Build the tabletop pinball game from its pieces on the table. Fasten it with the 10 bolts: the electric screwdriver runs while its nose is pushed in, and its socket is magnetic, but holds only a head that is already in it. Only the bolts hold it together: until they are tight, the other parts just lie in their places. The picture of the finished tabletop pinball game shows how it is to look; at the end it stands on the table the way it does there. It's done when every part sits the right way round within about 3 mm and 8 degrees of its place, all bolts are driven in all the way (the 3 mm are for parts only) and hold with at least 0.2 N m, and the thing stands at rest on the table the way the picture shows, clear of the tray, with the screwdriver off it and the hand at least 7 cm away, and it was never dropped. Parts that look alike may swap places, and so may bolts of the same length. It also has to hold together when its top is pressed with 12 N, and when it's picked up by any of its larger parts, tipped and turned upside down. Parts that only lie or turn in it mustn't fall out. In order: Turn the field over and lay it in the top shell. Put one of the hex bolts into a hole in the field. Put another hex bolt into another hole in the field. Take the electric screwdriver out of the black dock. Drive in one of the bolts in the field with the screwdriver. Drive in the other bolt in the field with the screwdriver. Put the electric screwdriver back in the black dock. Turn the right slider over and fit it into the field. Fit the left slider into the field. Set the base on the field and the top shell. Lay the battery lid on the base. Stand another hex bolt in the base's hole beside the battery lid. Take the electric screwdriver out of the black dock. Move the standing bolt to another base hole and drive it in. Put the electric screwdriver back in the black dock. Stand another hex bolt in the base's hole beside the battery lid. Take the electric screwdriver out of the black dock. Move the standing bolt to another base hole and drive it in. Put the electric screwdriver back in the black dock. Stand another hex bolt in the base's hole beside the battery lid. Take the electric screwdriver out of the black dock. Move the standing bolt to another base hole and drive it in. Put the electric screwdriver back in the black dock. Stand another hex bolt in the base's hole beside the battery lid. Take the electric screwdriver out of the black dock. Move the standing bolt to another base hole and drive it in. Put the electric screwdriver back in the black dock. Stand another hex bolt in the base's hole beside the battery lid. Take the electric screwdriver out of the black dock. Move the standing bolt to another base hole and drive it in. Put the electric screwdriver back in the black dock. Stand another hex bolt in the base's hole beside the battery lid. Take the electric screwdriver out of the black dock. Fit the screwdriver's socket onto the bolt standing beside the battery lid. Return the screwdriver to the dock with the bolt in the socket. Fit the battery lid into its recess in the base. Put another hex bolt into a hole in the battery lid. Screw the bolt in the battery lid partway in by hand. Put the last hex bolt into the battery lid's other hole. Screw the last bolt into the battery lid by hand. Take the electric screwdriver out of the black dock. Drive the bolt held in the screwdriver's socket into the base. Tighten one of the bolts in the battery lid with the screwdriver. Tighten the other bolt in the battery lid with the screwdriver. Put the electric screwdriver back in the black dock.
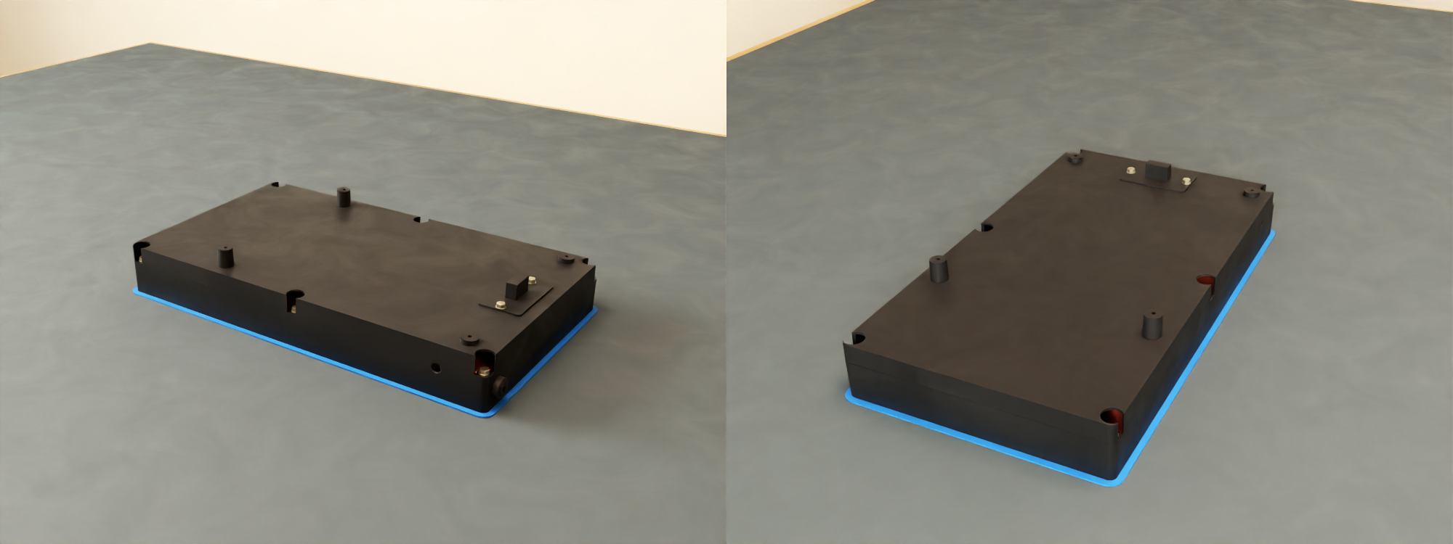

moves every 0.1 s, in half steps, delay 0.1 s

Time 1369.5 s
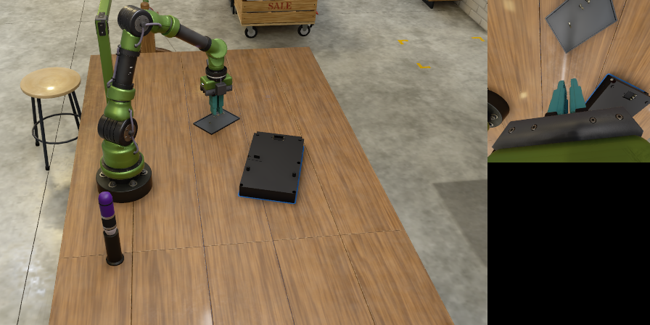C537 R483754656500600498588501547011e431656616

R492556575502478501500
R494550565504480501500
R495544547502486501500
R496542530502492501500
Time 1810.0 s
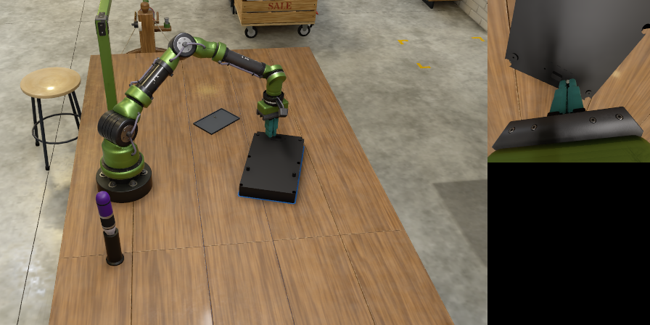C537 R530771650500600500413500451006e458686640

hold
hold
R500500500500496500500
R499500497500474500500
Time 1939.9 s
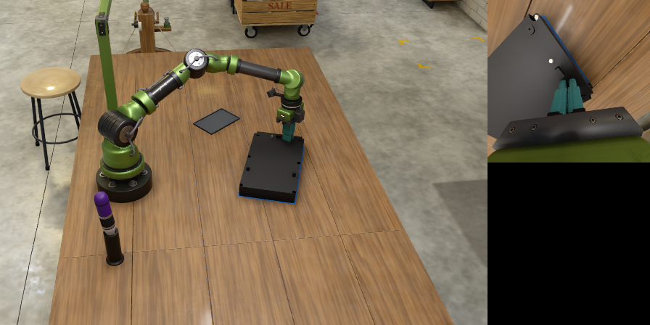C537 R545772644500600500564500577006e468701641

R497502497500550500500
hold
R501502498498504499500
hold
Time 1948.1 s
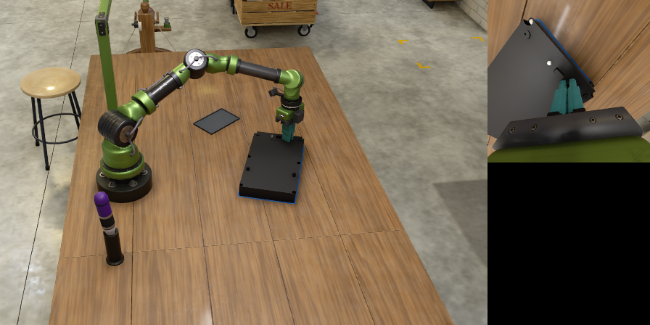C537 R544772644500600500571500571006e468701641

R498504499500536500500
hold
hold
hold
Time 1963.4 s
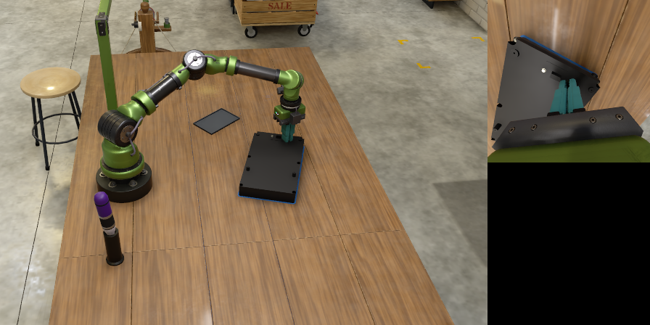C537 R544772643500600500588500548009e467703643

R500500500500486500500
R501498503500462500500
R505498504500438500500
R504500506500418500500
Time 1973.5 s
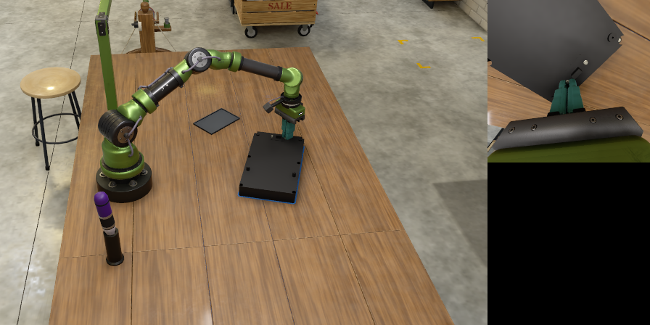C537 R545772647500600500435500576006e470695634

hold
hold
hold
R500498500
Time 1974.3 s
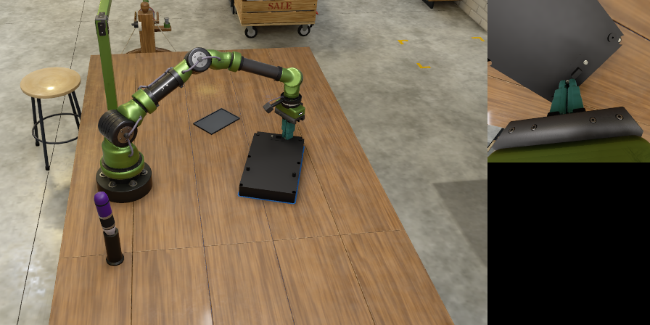C537 R545772647500600500435500576006e470695634

hold
hold
hold
hold
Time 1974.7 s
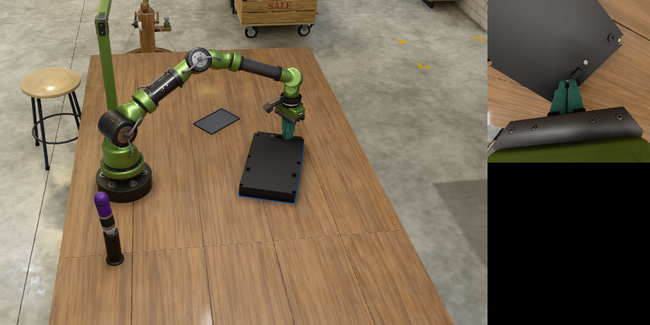C537 R545772647500600500435500576006e470695634

hold
hold
hold
hold
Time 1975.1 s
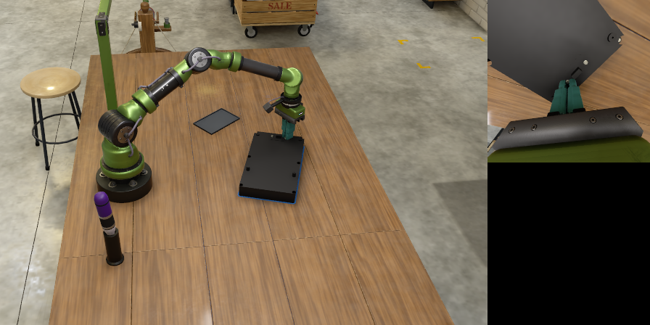C537 R545772647500600500435500576006e470695634

hold
R500498500
R500500500500500500514
R500500500500500500507
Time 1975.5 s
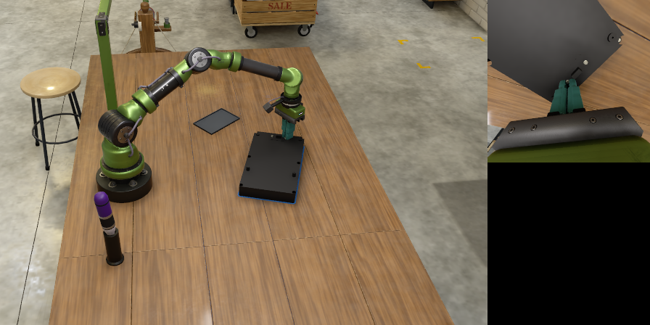C537 R545772647500600500435500576006e470695634

hold
hold
hold
hold
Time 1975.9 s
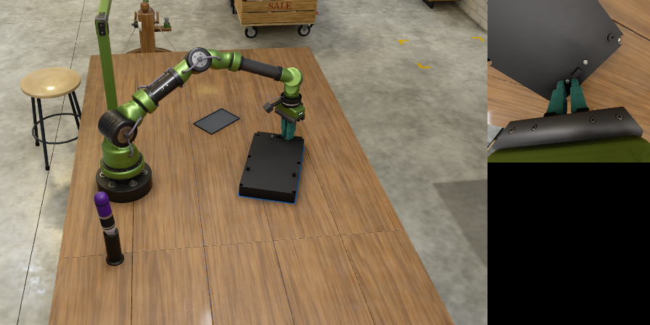C537 R545771647500600500435500576013e470695634

hold
hold
hold
hold
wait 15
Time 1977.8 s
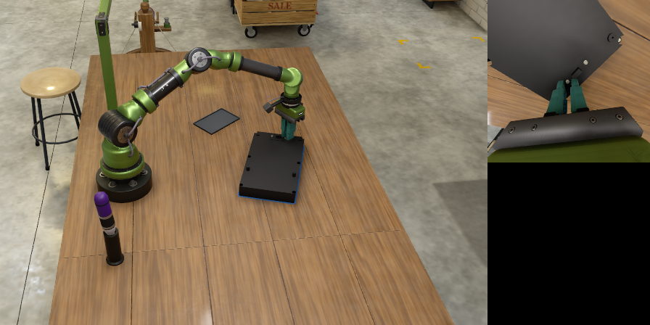C537 R545772647500600500435500576013e470695634

hold
hold
hold
hold
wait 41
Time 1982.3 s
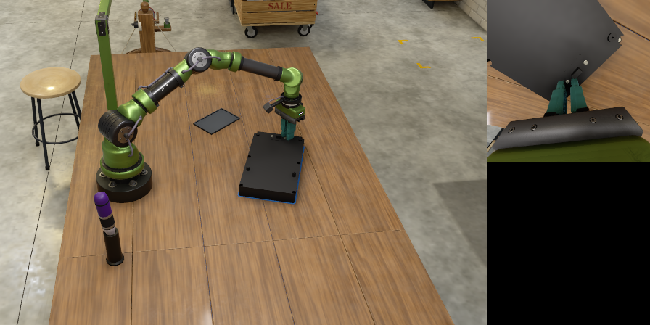C537 R545772647500600500435500576013e470695634

hold
hold
hold
hold
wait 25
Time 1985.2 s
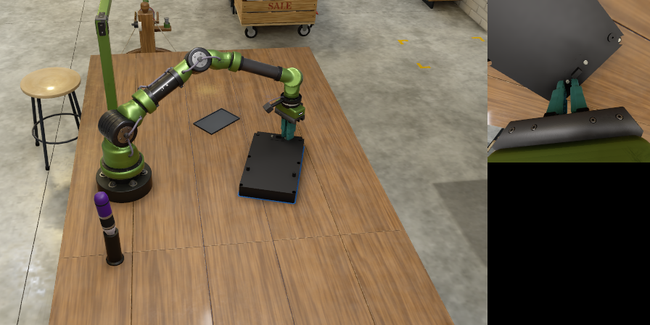C537 R545772647500600500435500576013e470695634

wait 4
R500496500
R501482498
R499466491500502500540
R494454473500510500540
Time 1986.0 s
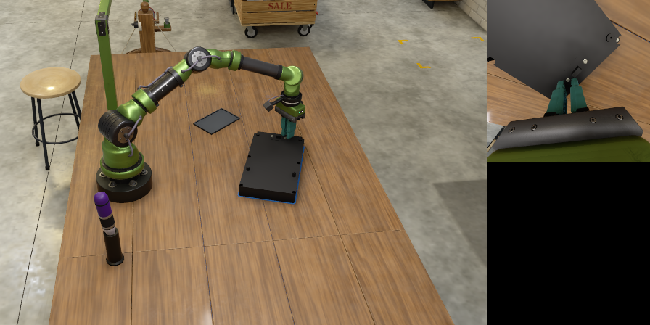C537 R545769647501600500435500576013e470694634

R488444452501516498540
R481440435501522498540
R478438426503528499540e468446481
R478434419503530499540
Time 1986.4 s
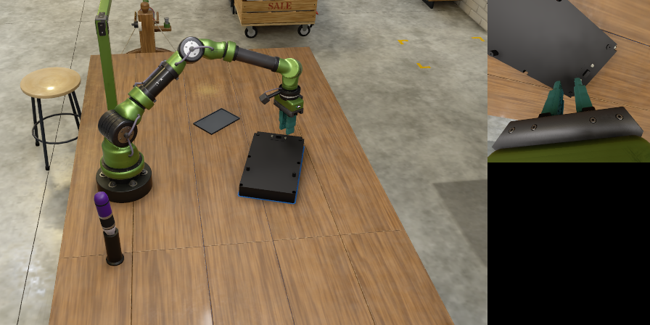C537 R542757635502600500447501585032e465684631

R475434416501530498533
R472440411501532498500
R466448409501534498500
R458456409499536497500
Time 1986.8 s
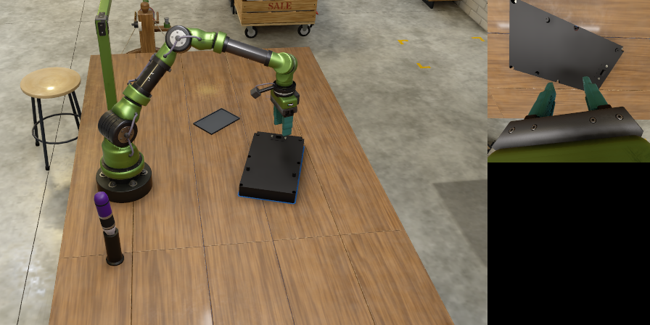C537 R536743616504600502468500595062e458673624

R451462412499538497500e458462480
R446468413501540498500
R442474412501542498500
R440478413499546497500
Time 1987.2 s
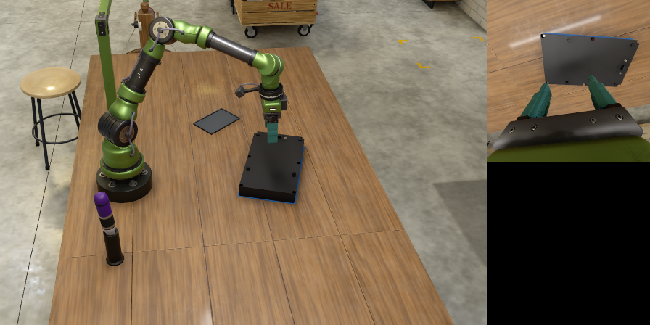C537 R525735596507600500498500600072e449664619

R439484417497548497500e455474483
R435494416497552495500
R434500413497554495500
R432500413499554497500e469488492
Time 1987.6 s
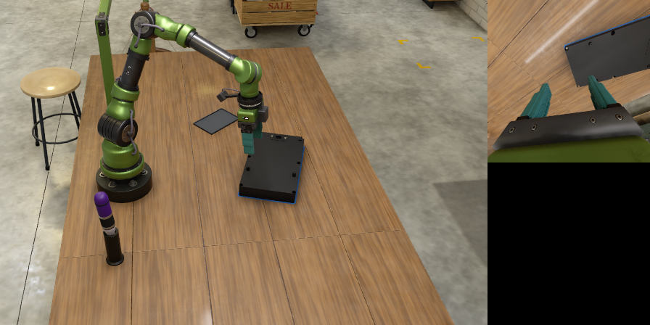C537 R511732577510599496535500594072e439657613

R431498415497556497500
R432498417495556496500
R432498417497558497500
R434498420496558499500
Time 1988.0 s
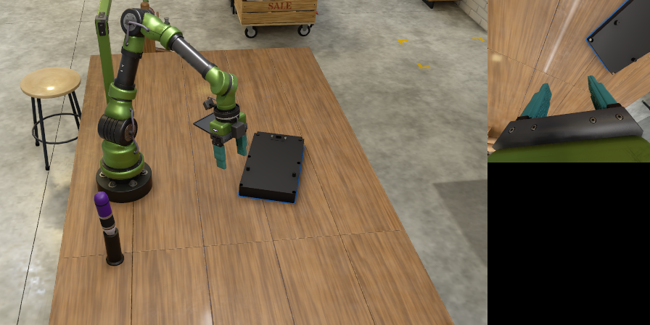C537 R496732558510599490571500570072e433655612

R435498422494558498500
R437498423494558498500
R437496423494558498500
R437496427494560500500
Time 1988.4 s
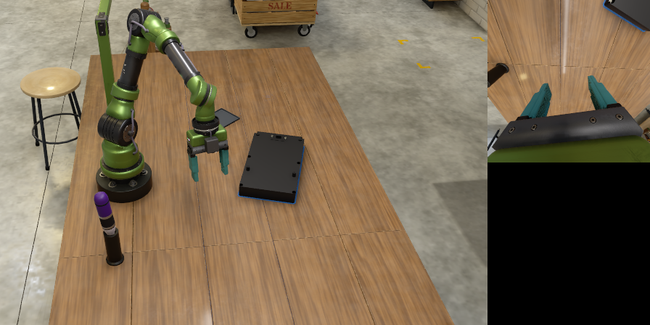C537 R482732541506598483595500533072e436657614

R436496431494560500500
R435496435494558500500
R432494438493558502500
R427492445495558503500
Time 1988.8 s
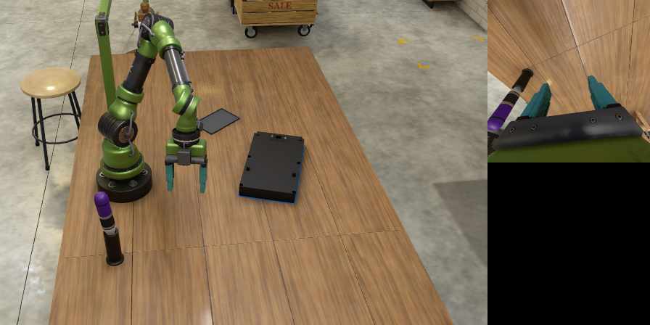C537 R467731525498598478599500488072e445659612

R420488455495558503500
R413482476494558504500
R409480496494554504500
R415480510495550503500
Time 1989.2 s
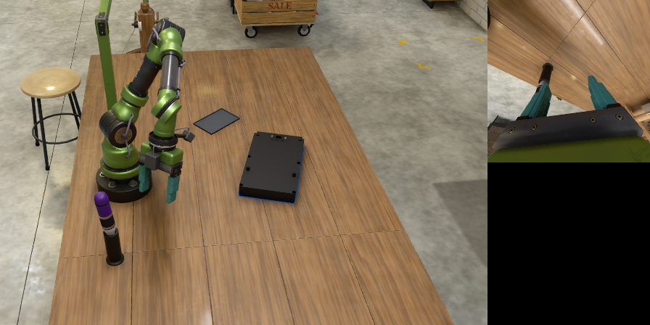C537 R449728518486597478584501446072e453662607

R424484520497542503500
R439490520497532503500
R451498514499524504500
R467508504499514502500
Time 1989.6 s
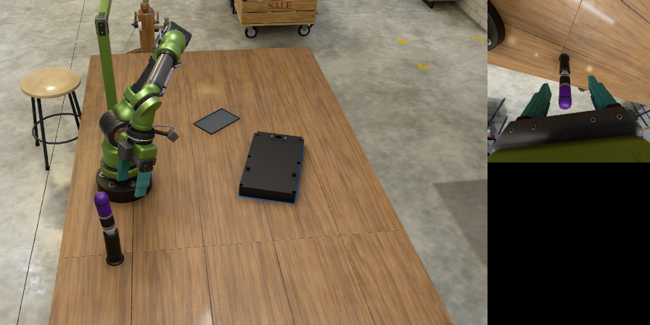C537 R434725521478596481565500424072e457665609

R482512496
R493508496
hold
hold
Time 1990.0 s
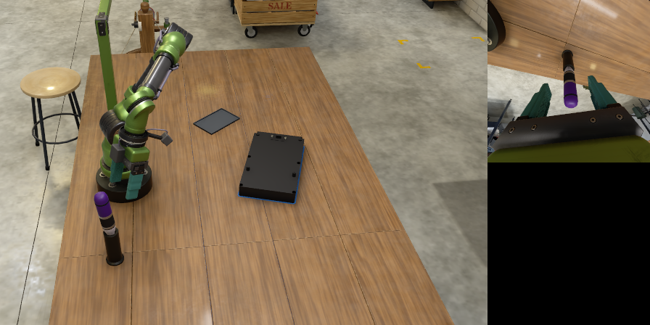C537 R430726521477596482562500421072e458666608

hold
hold
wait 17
R493510496501500498484
R474536483501500496500
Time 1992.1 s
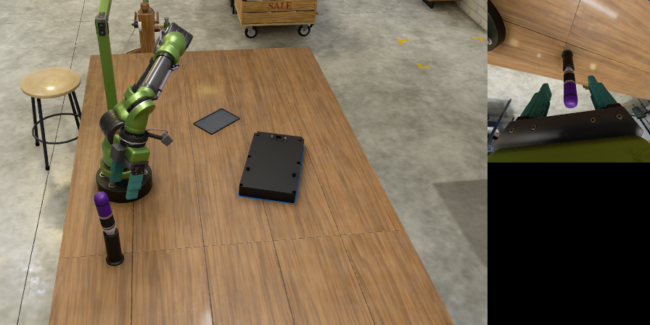C537 R430726521477596482562500422072e458666608

R459556472504500493500
R455560469504500493500
R461552472502500492500
R471540480500500494500
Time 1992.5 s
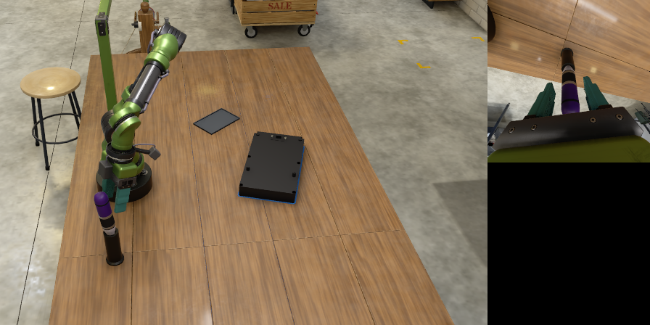C537 R423737516481597484562500422056e454661597

R480528485
R489518490501500498500
R493512496
hold
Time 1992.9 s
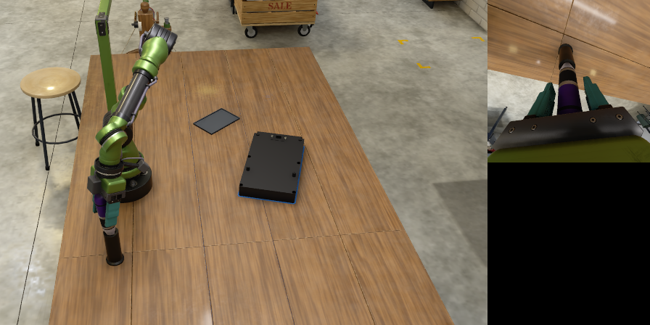C537 R418743512484598485562498421056e449658590

R498502499
hold
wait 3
R500500500500500500460
R500500500500500500460
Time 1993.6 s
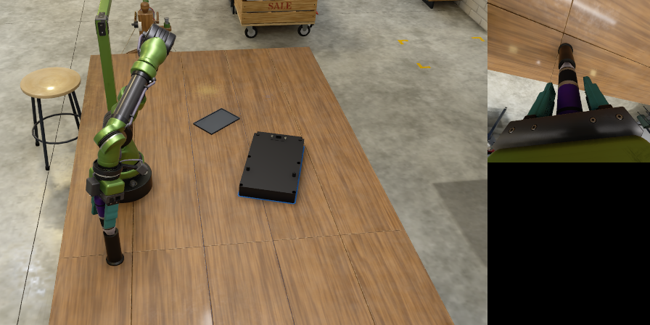C537 R417744512484598485562498421056e449658589

R500500500500500500460
R500500500500500500460
R500500500500500500461
hold
hold
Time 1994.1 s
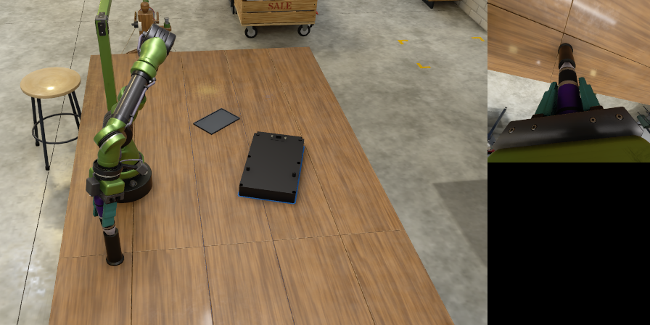C537 R417744512484598485562498421039e449658589

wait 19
R500498500
R500486500
R500468500
R498444499
R499426497
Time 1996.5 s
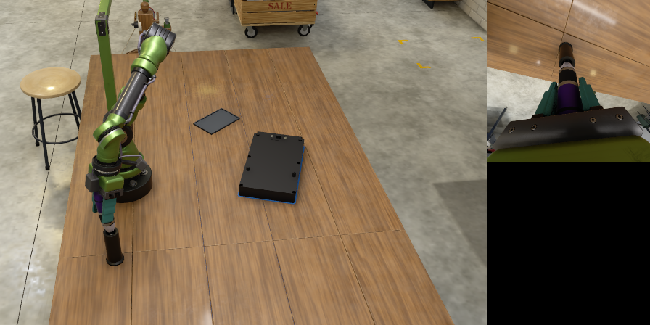C537 R417740512484598485562498422039e449658590

R499412497
R501402498
R511400506
R530408512500502500500
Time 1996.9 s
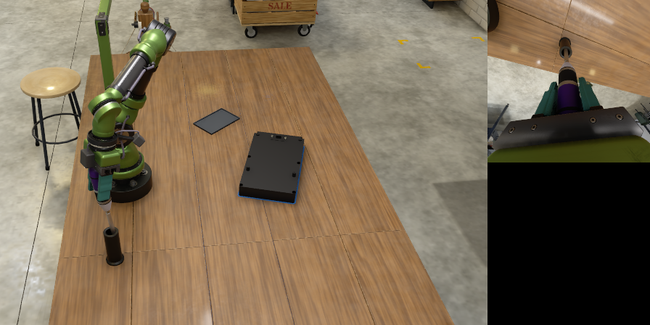C537 R417720512484598485562498421039e448658595

R562444503500506500500
R591484492499510502500
R604506490499514502500
R604512496499516502500
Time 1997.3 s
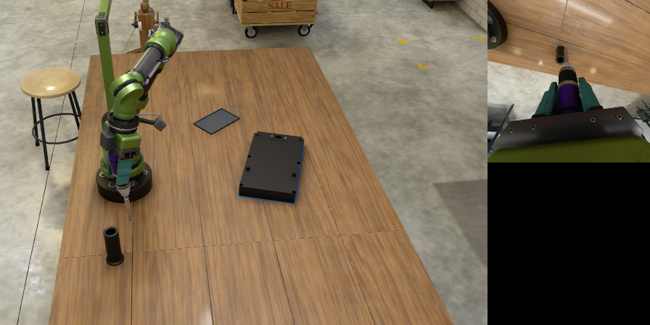C537 R433711512483597486557498418039e453660597

R598512515499516502500
R596512535498516499500
R591512551498516499500
R584510559499516502500
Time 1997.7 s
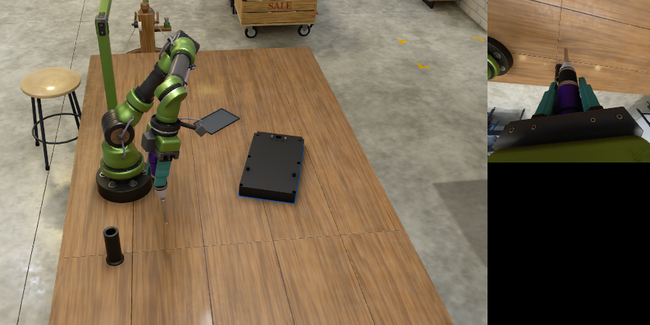C537 R454714517480597487547498412039e463668600

R580512566501516503500
R578512571502516501500
R579512574500516500500
R578510576499518502500
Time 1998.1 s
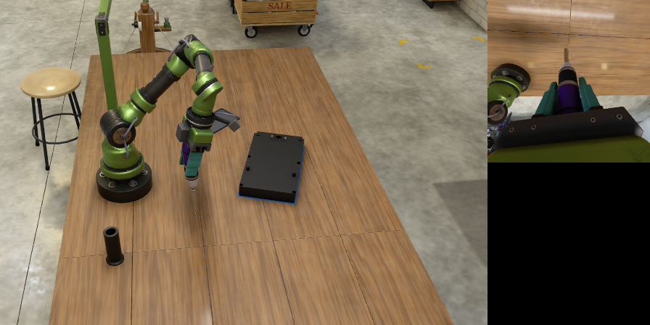C537 R472717532478597490536499407039e468675611

R570510582501518503500
R558510586501516503500
R548508593499516502500
R541506600500516500500
